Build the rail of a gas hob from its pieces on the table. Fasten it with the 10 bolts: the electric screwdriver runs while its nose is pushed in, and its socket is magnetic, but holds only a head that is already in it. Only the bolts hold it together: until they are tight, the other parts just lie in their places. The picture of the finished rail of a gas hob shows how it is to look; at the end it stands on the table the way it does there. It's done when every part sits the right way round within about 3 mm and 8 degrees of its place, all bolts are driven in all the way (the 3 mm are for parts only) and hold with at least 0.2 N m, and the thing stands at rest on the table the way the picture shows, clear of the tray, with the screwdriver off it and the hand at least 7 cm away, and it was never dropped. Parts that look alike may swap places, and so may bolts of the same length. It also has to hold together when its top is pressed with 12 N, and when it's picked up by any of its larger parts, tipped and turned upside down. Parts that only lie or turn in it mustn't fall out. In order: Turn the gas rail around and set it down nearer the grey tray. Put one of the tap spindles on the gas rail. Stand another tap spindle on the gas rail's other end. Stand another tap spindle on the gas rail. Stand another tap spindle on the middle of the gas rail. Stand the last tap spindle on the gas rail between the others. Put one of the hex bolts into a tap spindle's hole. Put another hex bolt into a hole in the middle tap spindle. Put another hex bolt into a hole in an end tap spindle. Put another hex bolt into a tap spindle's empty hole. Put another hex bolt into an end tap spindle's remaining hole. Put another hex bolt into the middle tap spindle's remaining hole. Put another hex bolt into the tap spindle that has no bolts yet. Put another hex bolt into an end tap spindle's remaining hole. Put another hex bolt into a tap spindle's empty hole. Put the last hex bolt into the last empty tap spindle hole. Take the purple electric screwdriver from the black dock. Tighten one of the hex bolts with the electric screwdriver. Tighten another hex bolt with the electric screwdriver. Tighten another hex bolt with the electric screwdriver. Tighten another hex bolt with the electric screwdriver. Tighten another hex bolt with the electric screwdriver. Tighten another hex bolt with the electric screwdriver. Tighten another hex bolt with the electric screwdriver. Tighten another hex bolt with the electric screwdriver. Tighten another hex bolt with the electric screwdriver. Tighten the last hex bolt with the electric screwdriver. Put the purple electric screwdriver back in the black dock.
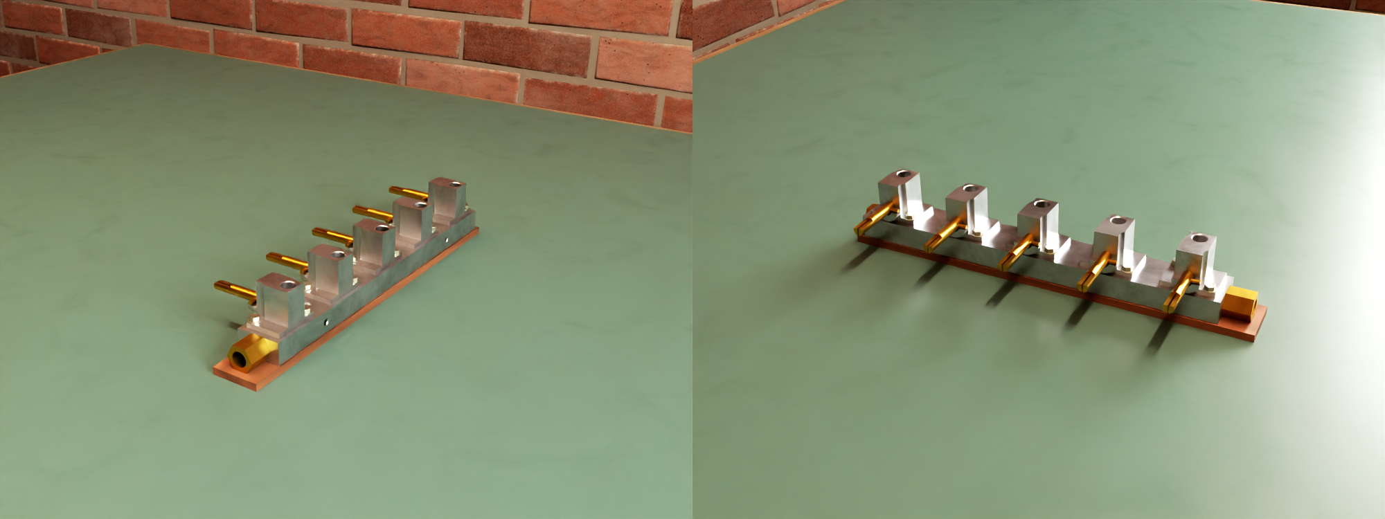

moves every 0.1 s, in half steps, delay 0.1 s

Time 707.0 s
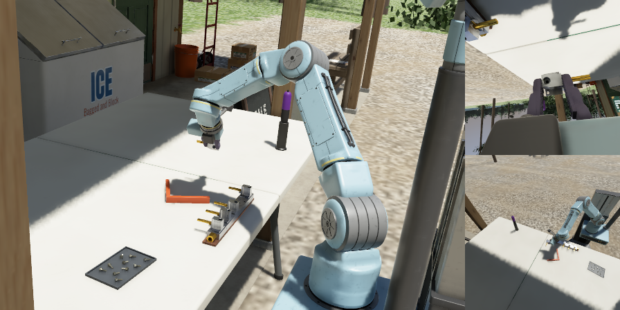C521 R500640635518583553406500533028e550558569

hold
hold
hold
hold
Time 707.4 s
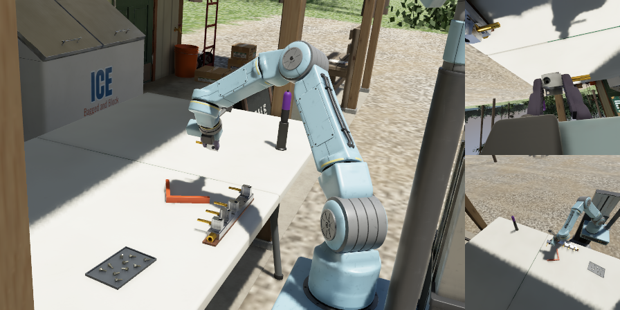C521 R500640634518583553406500533028e549558567

hold
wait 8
R503502495494500503500
R511506488484500506500
R518512481471500510500
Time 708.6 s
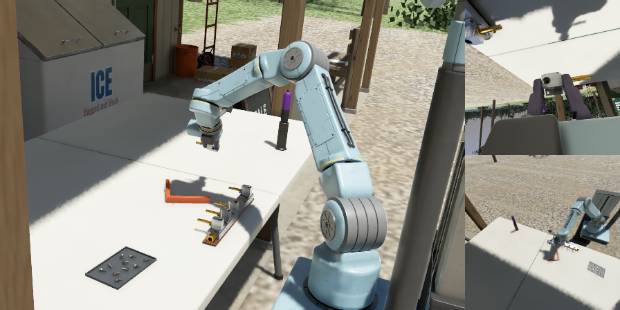C521 R500641633517585550406500533028e550558568

R523516471461500514500
R526520466454502517500
R527520465451502517500
R529522463449500519500e566532537
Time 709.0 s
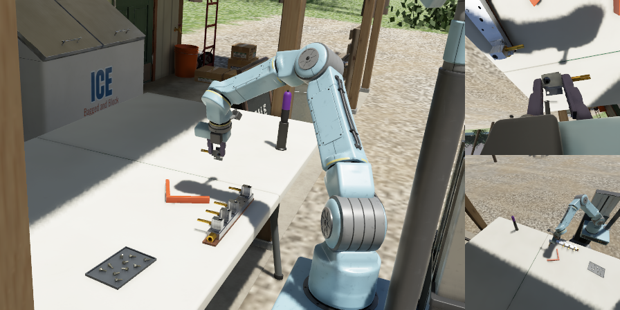C521 R506645626507598519406500533028e562560573

R529522463449500519500
R529520466452500519500
R527520467452500519500
R527520467452502516500
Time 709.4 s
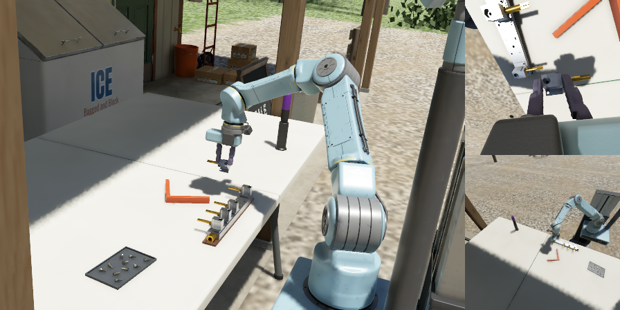C521 R511649619495599488406499533028e572566579

R526522469452502516500
R524520467455500516500
R526520469455500516500
R526520469457500515500
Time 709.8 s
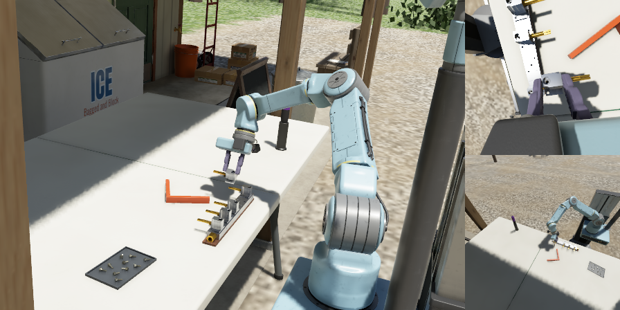C521 R517653611482586452406499534028e584579587

R524520470458500513500e538562525
R524518473461500514500
R523518474463500512500
R517520477471500510500
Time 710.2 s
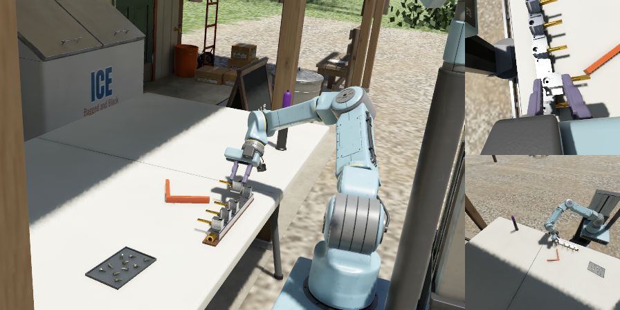C521 R522657606475569432406499534028e590588590

R512524484480500507500
R506522492487500504500
R503520497
R500516497
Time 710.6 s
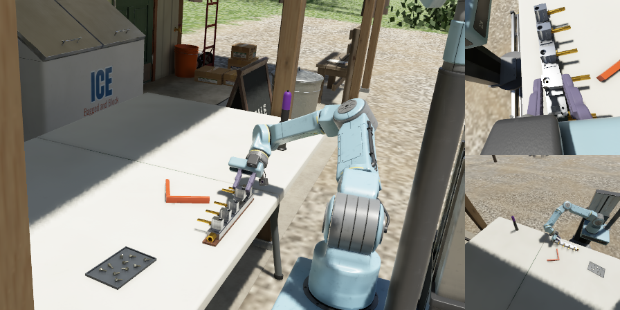C521 R524662603472557423406500534028e593598593

R500512497
R500508500
hold
hold
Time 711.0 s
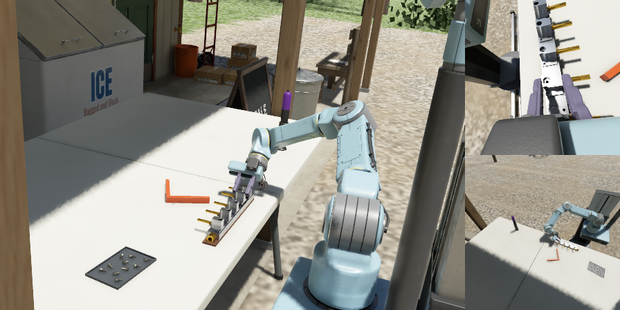C521 R524664603472557423406500534028e593599593

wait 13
R500504500
R500510500
R500512500
hold
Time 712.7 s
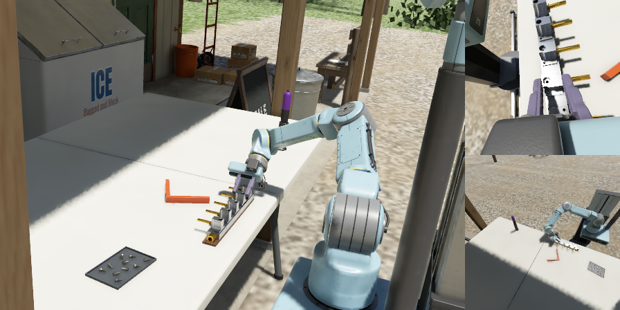C521 R524665603472557423406500534028e593599594

hold
hold
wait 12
R500502500500500500515
R500502500500500500510
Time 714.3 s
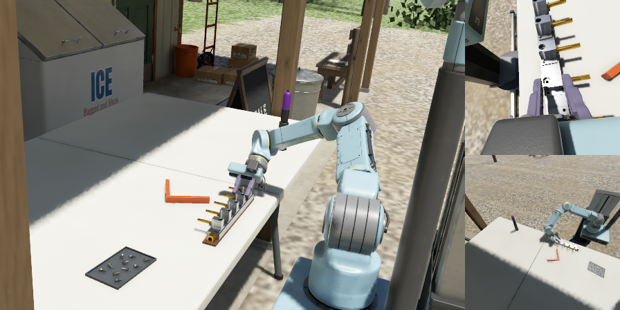C521 R524665603472557423406500534028e593600594

hold
hold
hold
R501500499
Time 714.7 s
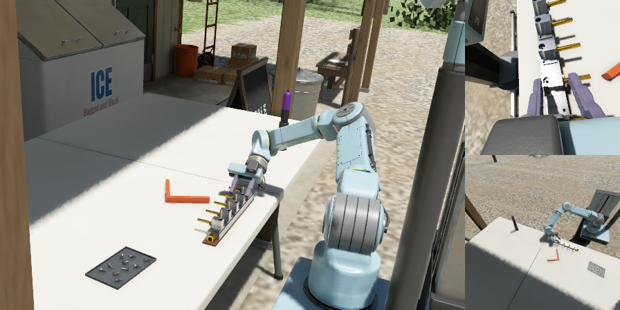C521 R524666603472557423406500534038e593600594

R506498500
R506498500
hold
hold
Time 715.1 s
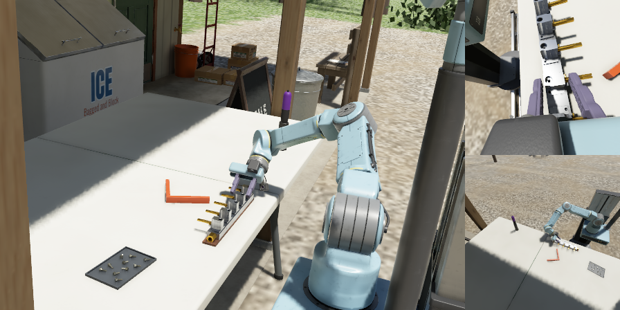C521 R525665603472557423406500534038e593599594

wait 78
R503492503
R505480509
R505468514
R504464513499502499500
R492468500499504496500
